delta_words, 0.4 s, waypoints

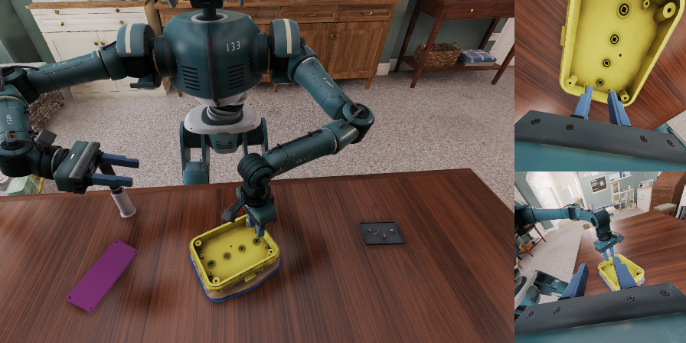R -276 403 430, 96 26 7, 7 3 -100, 46. L -5 608 430, 1 100 0, -56 0 83, 29. Base. Camera 1462, 0 68 73, 100 0 0

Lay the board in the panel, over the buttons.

R left 24 down 38 near 17 tipaway 20 cw 8 tipleft 17
